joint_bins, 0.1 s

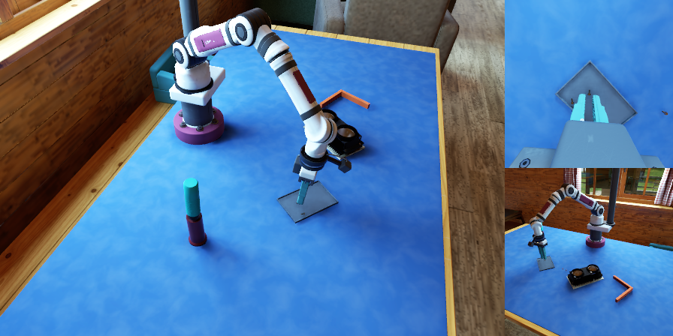R joints 28 53 79 -19 60 139, 410 -224 36, -8 0 -100, 1 100 0, 12. Camera 486 -901 814, -22 67 -71, 95 31 0

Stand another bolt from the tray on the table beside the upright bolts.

127 130 125 127 131 127 38
